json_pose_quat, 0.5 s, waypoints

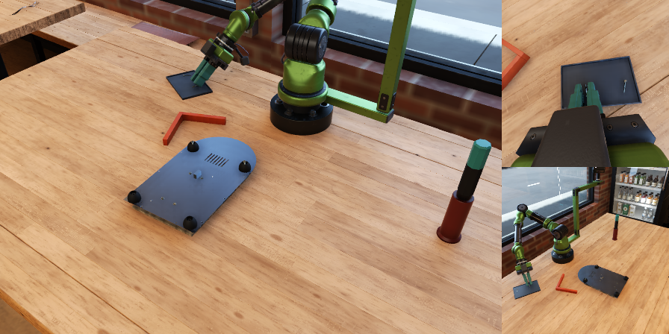R 33 -342 23, 64 -29 -71, -42 -91 0, 11. Camera 968 527 720, -63 -45 -63, -58 81 0
{"arm": {"position": [0.033, -0.342, 0.023], "rotation": [0.081, 0.902, -0.197, 0.374], "gripper": 0.011}}

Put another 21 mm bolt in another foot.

{"arm": {"position": [0.033, -0.342, 0.021], "rotation": [0.082, 0.904, -0.197, 0.369], "gripper": 0.000}}
